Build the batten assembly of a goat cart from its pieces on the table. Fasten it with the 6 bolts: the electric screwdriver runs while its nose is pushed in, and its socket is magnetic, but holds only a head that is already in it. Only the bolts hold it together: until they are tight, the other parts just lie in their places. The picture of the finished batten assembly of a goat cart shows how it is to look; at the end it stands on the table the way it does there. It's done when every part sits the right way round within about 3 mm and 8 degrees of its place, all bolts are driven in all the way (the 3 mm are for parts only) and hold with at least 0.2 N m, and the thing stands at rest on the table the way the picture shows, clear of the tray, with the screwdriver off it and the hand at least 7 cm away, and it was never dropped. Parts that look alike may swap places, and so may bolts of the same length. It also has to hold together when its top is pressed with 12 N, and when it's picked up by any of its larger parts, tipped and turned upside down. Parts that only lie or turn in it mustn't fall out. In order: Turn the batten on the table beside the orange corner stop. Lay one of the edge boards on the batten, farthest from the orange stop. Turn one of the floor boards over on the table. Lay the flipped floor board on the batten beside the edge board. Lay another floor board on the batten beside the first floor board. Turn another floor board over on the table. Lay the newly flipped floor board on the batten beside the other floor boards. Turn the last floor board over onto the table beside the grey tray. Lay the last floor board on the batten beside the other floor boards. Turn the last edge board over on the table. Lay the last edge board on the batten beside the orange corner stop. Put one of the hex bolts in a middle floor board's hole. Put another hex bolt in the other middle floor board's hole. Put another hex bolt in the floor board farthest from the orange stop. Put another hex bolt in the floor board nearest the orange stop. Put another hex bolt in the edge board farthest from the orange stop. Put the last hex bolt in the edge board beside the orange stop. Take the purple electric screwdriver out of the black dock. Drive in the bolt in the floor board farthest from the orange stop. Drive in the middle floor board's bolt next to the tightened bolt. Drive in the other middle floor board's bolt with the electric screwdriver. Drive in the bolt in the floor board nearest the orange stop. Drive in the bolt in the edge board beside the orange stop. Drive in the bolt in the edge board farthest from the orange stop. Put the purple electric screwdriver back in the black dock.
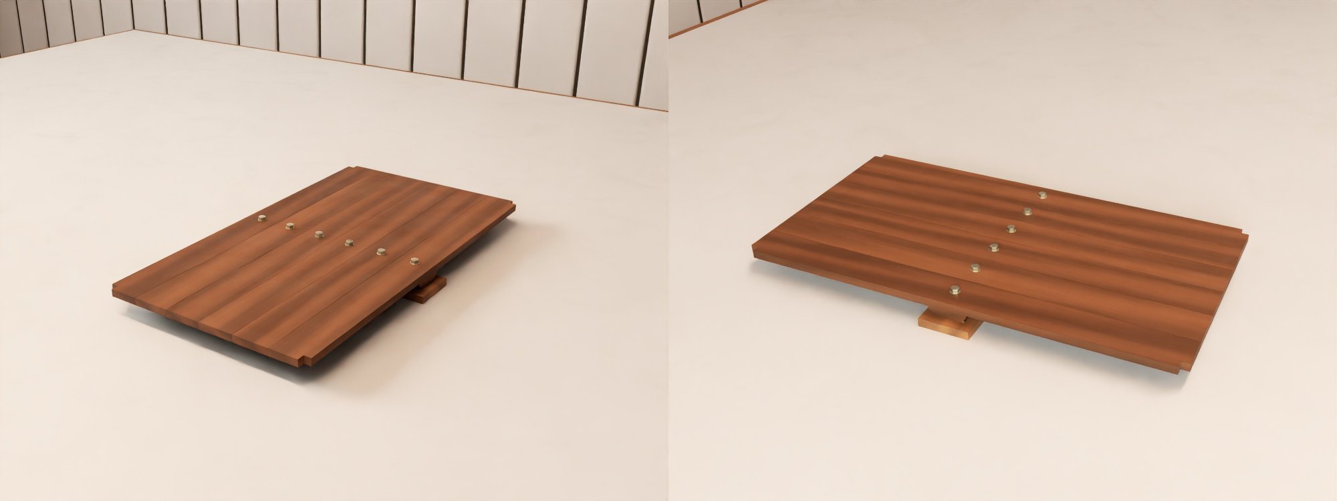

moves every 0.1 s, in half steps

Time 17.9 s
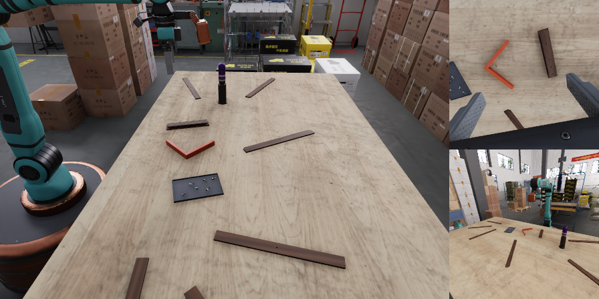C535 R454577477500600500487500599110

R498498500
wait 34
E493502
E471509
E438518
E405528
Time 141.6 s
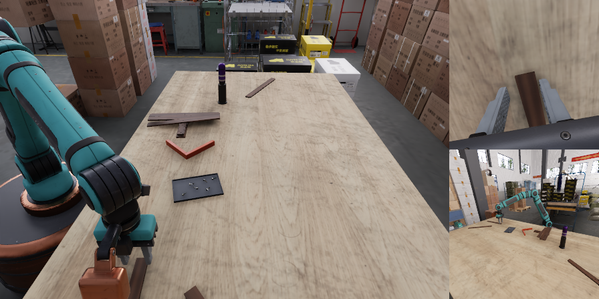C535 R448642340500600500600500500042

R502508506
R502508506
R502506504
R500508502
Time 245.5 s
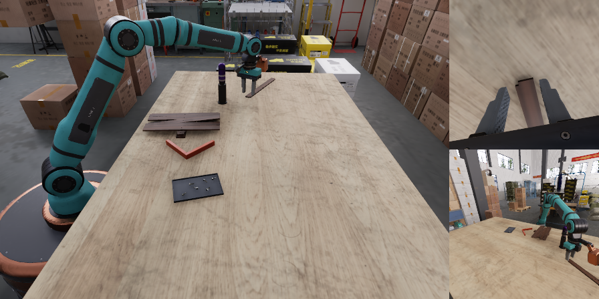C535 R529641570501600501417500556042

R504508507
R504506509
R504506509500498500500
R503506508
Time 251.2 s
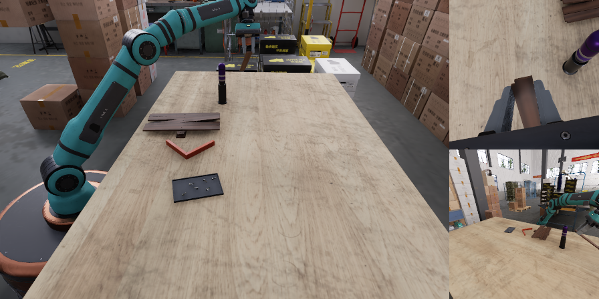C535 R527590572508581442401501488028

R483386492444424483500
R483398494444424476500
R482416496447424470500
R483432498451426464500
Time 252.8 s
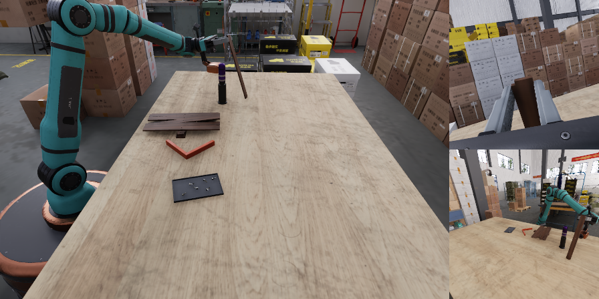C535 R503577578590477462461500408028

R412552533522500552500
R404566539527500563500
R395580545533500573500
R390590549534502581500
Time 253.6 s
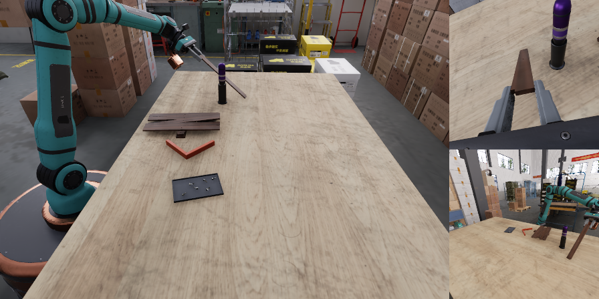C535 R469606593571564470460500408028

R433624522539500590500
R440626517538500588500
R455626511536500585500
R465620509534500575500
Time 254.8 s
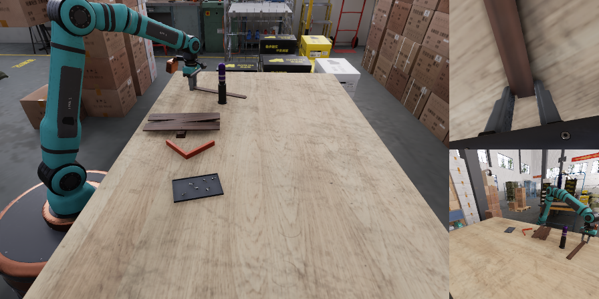C535 R456646598500600501460500408028

hold
hold
R499500498500500500516
hold
hold
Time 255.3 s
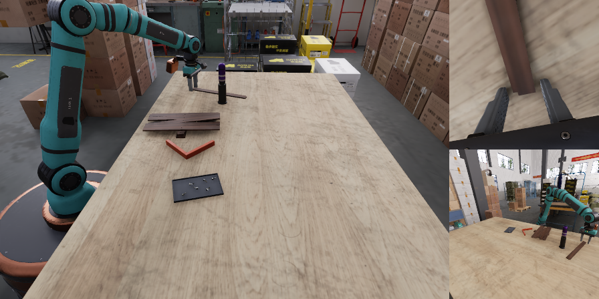C535 R456646598500600501460500408044

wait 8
R501496497
R505490496
R514482492
R536478482
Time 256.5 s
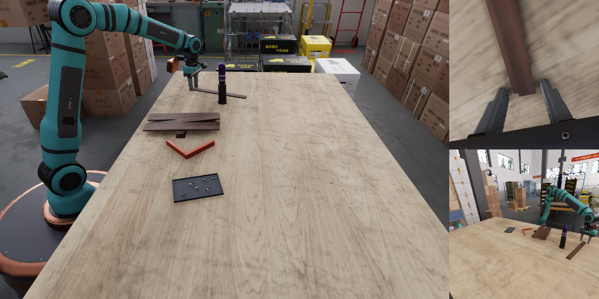C535 R457645598500600500460500408044

R560482472
R583490464
R595494459
R603496455
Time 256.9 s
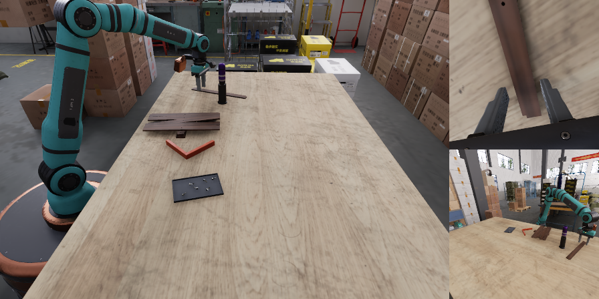C535 R470643593499600501460500408044

R605494455
R596494456
R581494461
R557494471
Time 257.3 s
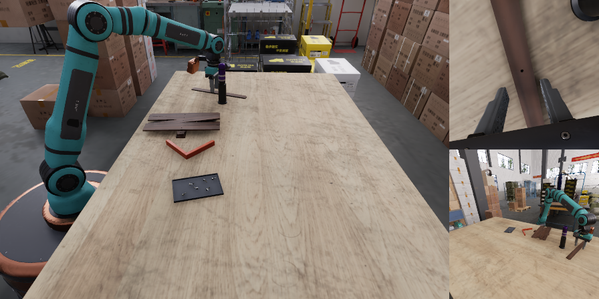C535 R487643585499600501460500408044

R538494481
hold
R507498495
hold
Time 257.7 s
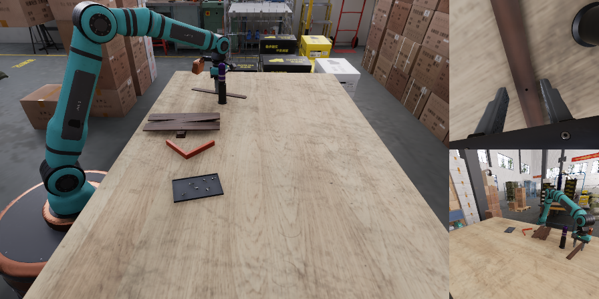C535 R492643583500600501460500408044

hold
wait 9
R499496498500500500503
R497498497
R493502499
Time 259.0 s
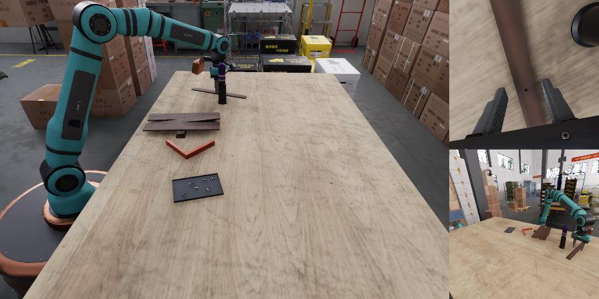C535 R492643583500600500460500408047

R491506500500500500497
R491508500
R494508501502502499500
R496508500
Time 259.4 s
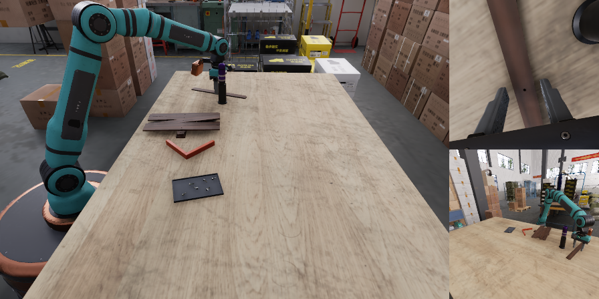C535 R491645583500600501460501408044

R497506499
R497506499
R497508499500500500503
R497508499
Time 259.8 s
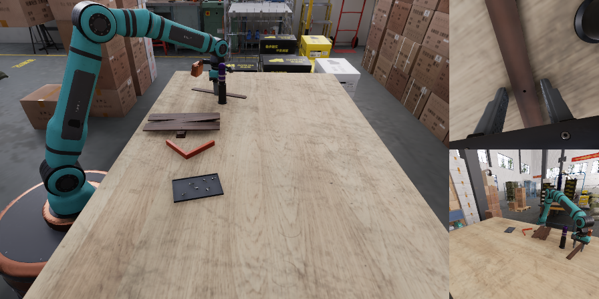C535 R490646583500600501459501409047

R499496498500500500497
hold
hold
hold
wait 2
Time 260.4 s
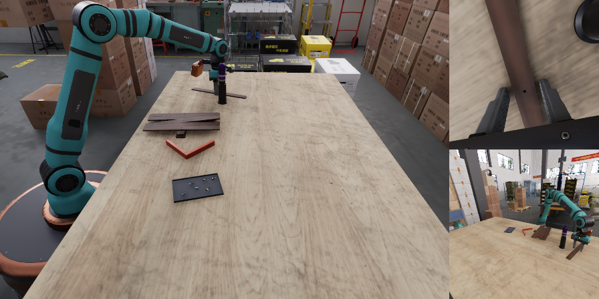C535 R490646583500600501459501409042

hold
R499496498500500500497
R499494498
R499492498500500500497
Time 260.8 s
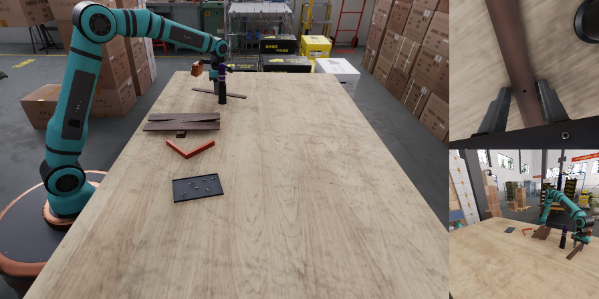C535 R491646583500600501459500409036

R499492498
R499492498500500500497
hold
R499496498500500500497
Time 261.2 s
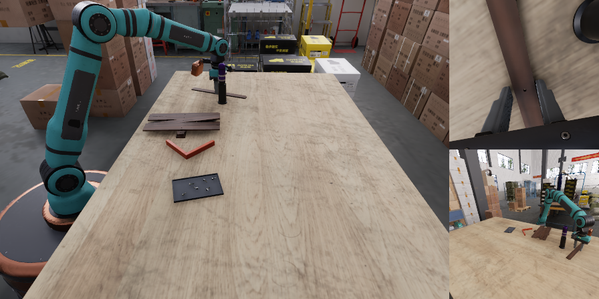C535 R491645583500600501459500409030

hold
R499498498499500498497
hold
R497496499500500500497
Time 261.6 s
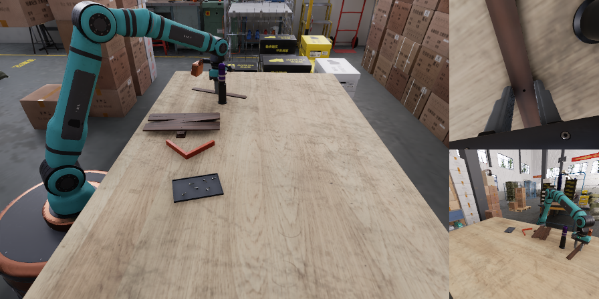C535 R491645583500600500459500409028

hold
hold
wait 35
R499494498
R498482496
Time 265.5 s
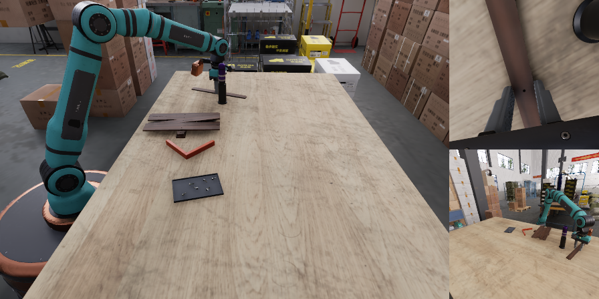C535 R491645583500600500459500409028

R497464497
R497436499
R496412502
R499388503
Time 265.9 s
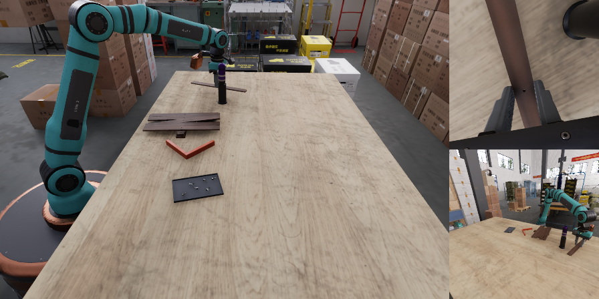C535 R490634583500600500459500409028

R499374503
R500368500
R498368496
R499370492
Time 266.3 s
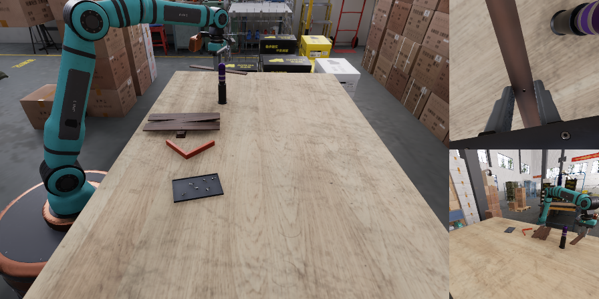C535 R490611584500600500459500409028

R495372483500504500500
R490374467500516500500
R483378448499528498500
R477390429499540498500
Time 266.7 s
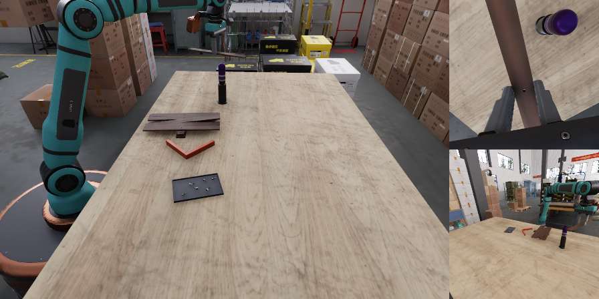C535 R489590578500600500450500413028

R472410410500546500500
R467434393500550500500
R463458378500554500500
R457480370500558500500
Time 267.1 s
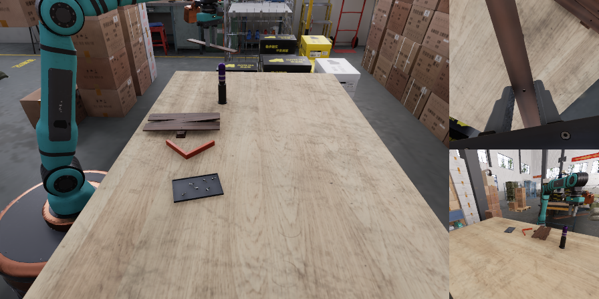C535 R484580562500600501429500430028

R455492369500564500500
R456496368500566500500
R454494371500568500500
R455494375498570499500
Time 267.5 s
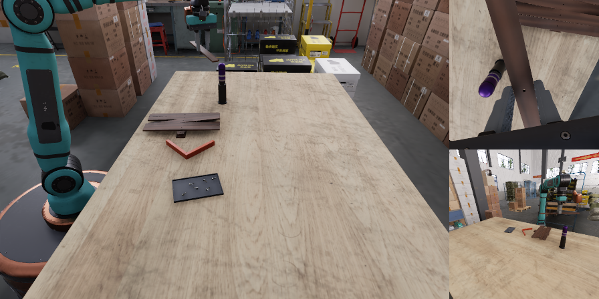C535 R476579536500600501405500468028

R456494379498572499500
R457498380498574499500
R457498376500574500500
R457500374500576500500
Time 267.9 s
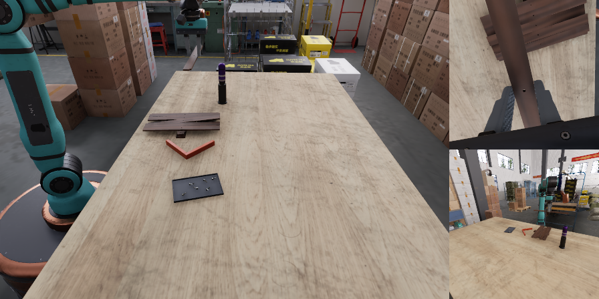C535 R468579515500600501401500513028

R459500373500576500500
R460502373498574500500
R461510372498574501500
R461524375497572499500
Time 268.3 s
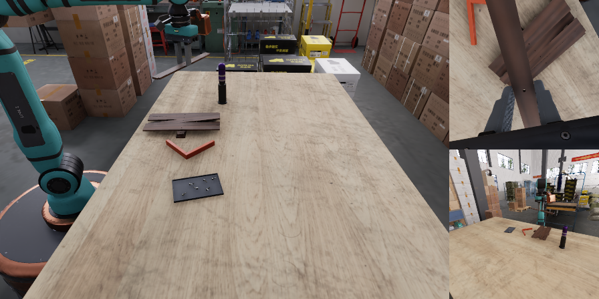C535 R461580493500600501417499556028

R464544384499572498500
R468568401499568498500
R475592419497566500500
R480612436497564500500
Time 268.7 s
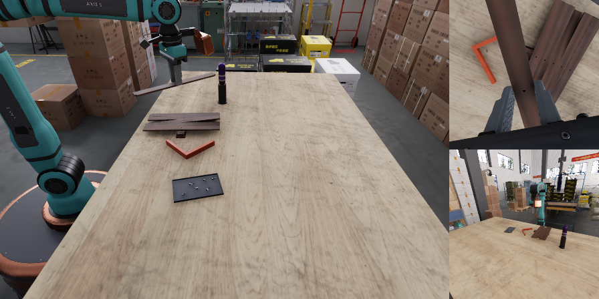C535 R456593476500600501448499585028

R487622452497560501500
R490628465498556499500
R493630475498552499500
R493628483500548500500
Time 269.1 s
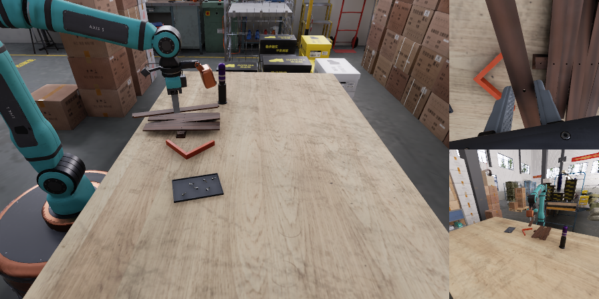C535 R455616470500600500480500598028

R494620490500542500500
R494608497500532498500
R496588502498522498500
R496562502
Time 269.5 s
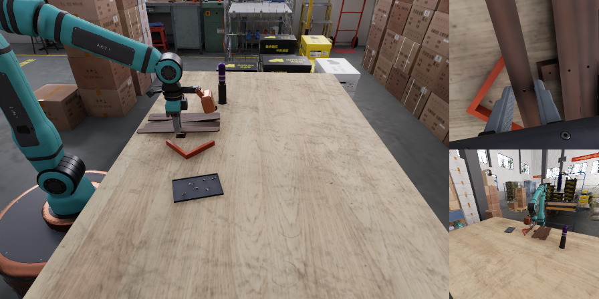C535 R454634469501600500500500600028

R498538500
hold
hold
hold
hold
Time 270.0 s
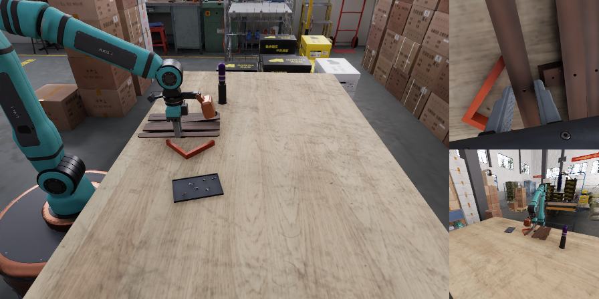C535 R454638469501600500500500600028

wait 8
R498498504
R498498512
R498500524
R498502536
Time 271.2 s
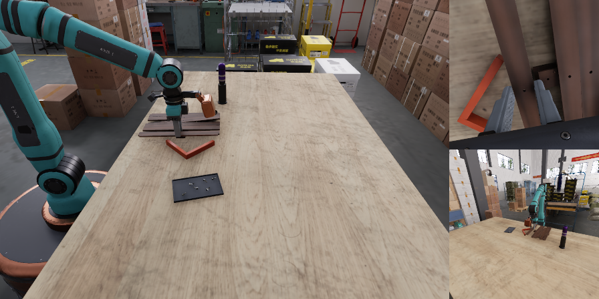C535 R454638471501600500500500600028

R496504540
R496504536
R494504528
R496506518502500500500
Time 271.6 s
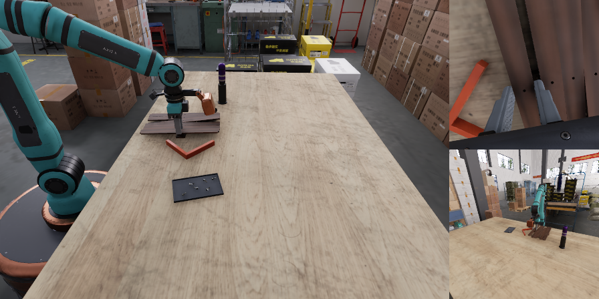C535 R454639478501600500500500600028

R498506514
R498504508
R498502506
R498500504
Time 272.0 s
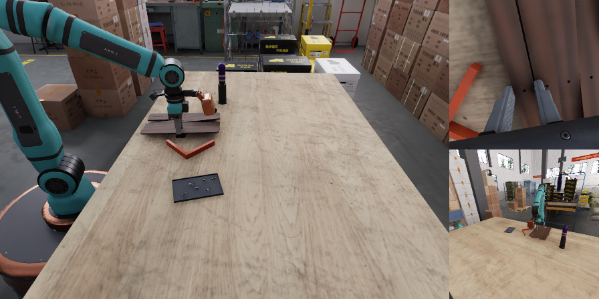C535 R454640479501600500500500600028

hold
hold
R498498500
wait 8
R500498500
R502498500
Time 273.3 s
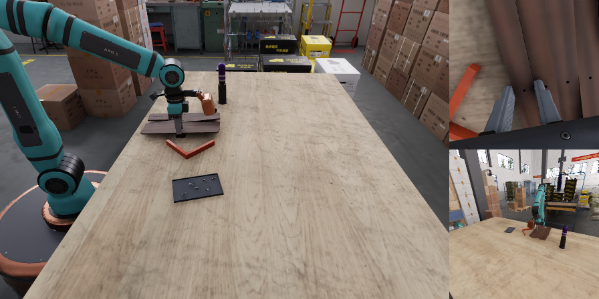C535 R454640479501600501500499600028

hold
hold
R500498500
hold
hold
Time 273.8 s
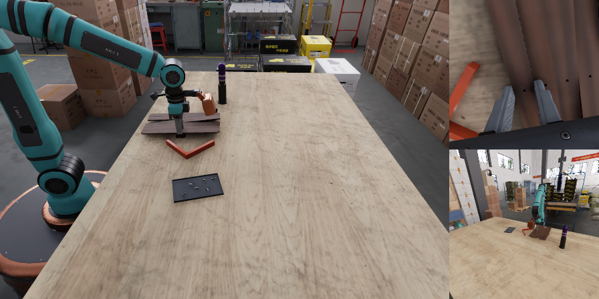C535 R454641480501600501500499600028

R498498500
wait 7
R498498500500500500507
hold
hold
hold
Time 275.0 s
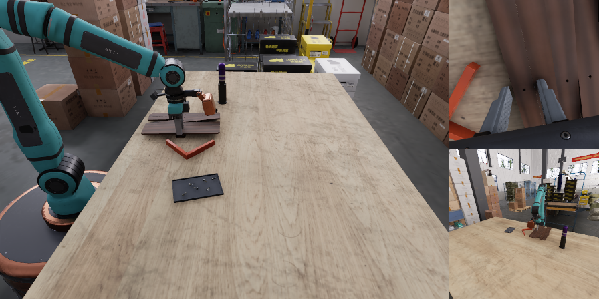C535 R454641480501600501500499600035

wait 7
R498496500
R500492500
R500492500500500500497
hold
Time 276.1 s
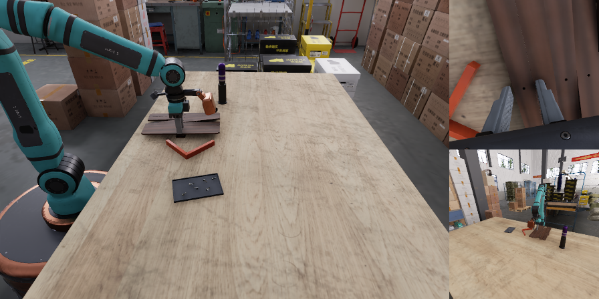C535 R454640480500600501500499600032

R498496500500500500497
hold
R498496500500500500497
hold
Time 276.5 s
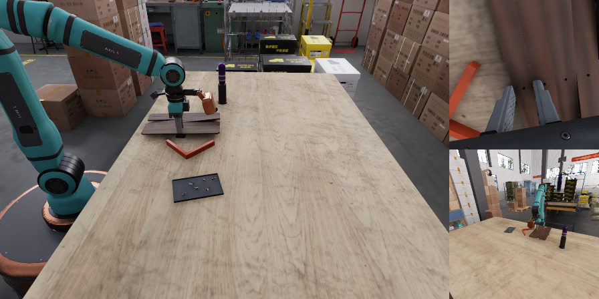C535 R454640480500600500500500600026

R498498500500500500497
hold
R498498500500500500497
hold
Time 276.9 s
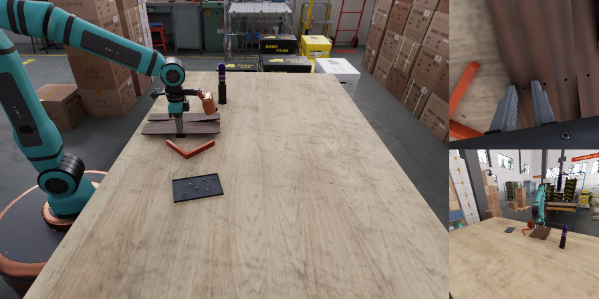C535 R454640480500600500500500600020

R498500500
R498502500
R500506500
R500506500
R500506500500500500503
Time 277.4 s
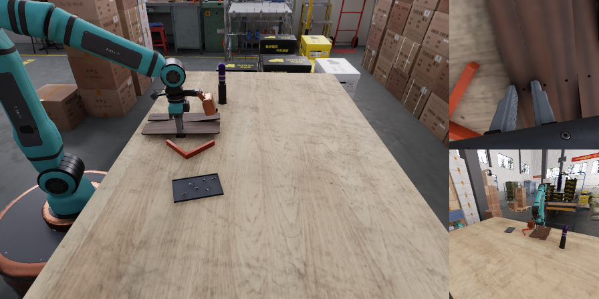C535 R454641480500600500500500600020

hold
R498500500500500500497
hold
hold
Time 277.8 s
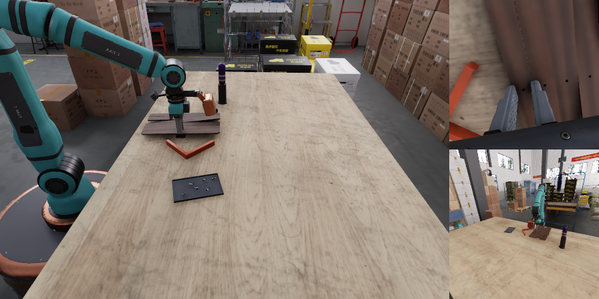C535 R454641480500600500500500600020

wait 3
R500500500500500500503
hold
R498500500500500500497
R498500500
hold
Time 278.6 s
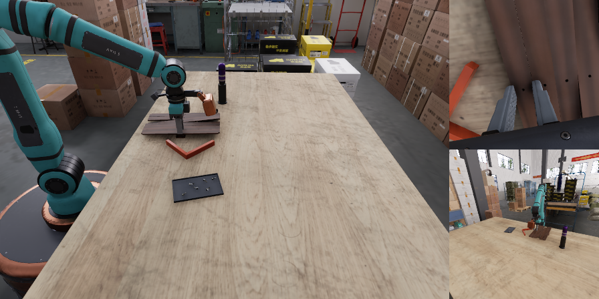C535 R454641480500600500500500600023

hold
hold
hold
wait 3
R498500500500500498503
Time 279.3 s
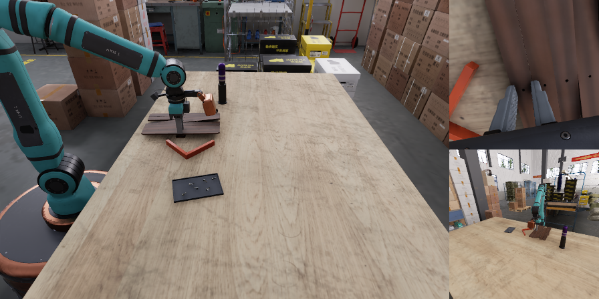C535 R454641480500600500500500600020

hold
R498500500500500500497
hold
hold
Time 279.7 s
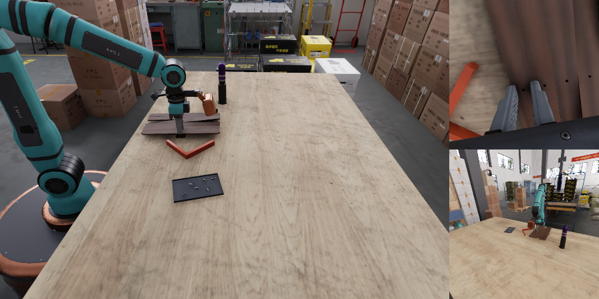C535 R454641480500600500500500600019

hold
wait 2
R500500500500500498503
R500500500500500498503
R498500500500500500496
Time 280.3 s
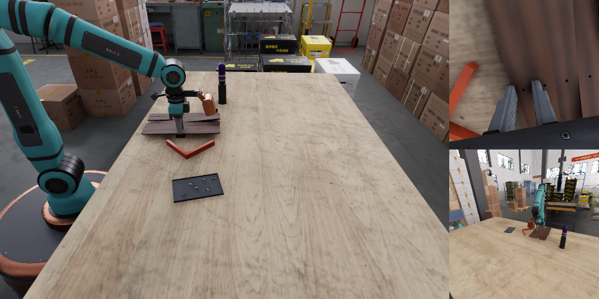C535 R454641480501600500500500600022

hold
hold
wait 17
R498494500
R498484502500500500505
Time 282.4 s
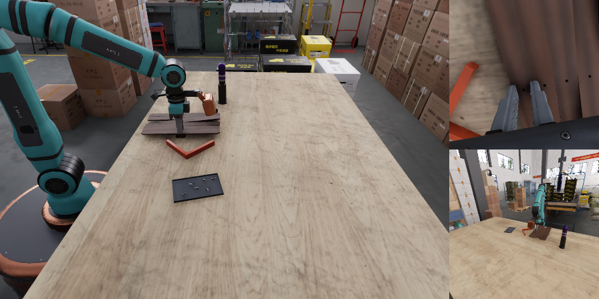C535 R454641480500600500500500600018

R502468510
R508454524
R518454546
R524462564500500498506
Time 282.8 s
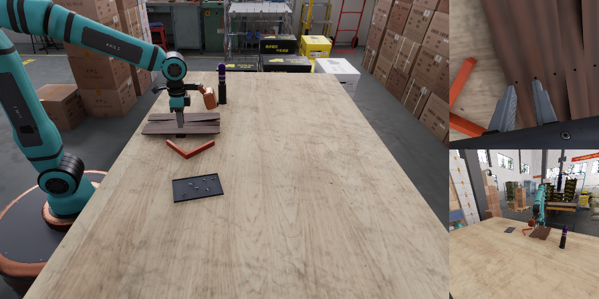C535 R455636482500600500500500600023

R528474572
R526480570
R520484552502500500500
R512488534
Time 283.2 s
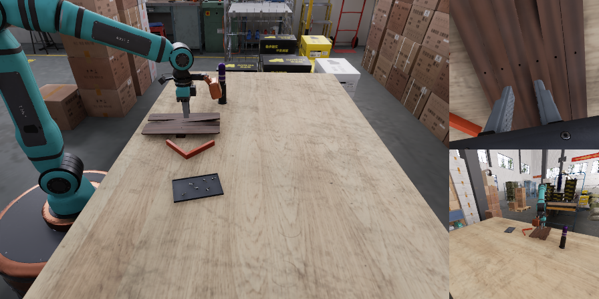C535 R460631495501600500500500600029

R506492516
R502494506500500500504
hold
R498498500500500500497
